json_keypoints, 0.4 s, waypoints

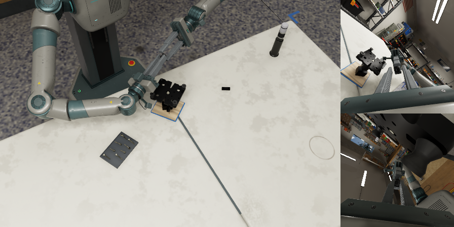R 510 39 982, -37 92 13, -83 -26 -50, 19. L 501 62 983, 34 -93 -9, -44 -25 86, 36. Base. Camera 1322 -527 2128, -42 32 -85, 59 81 1
{"right": {"points": [554.0, -71.8, 966.1, 525.6, 43.6, 991.4, 493.7, 33.6, 972.1]}, "left": {"points": [459.8, 173.9, 994.2, 488.7, 54.9, 1007.3, 513.2, 68.6, 959.2]}, "base": [0.0, 0.0, 0.000]}

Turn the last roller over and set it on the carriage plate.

{"right": {"points": [558.4, -71.7, 987.4, 522.8, 43.6, 983.4, 501.7, 33.2, 968.5]}, "left": {"points": [454.2, 213.2, 998.7, 484.4, 93.8, 1007.7, 507.7, 110.2, 956.4]}}
